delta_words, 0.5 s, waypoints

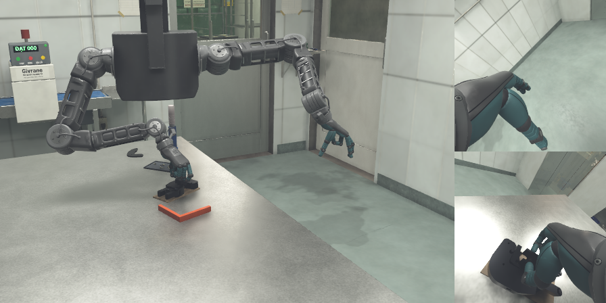R -182 653 1702, 0 100 5, 77 4 -64, 13, tips 17 28 107, 17 66 107, 7 45 62, -10 44 55. L 404 561 1734, -8 100 -1, -99 -8 -14, 96, tips 15 12 123, 23 -105 124, 6 -107 125, -10 -41 66. Base. Camera 700, 0 30 95, 100 1 0

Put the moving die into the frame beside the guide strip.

R right 1 down 1 away 3 close 13t500509496i502491496m500500500r500500500 L right 0t500500500i500500500m500500500r500500500
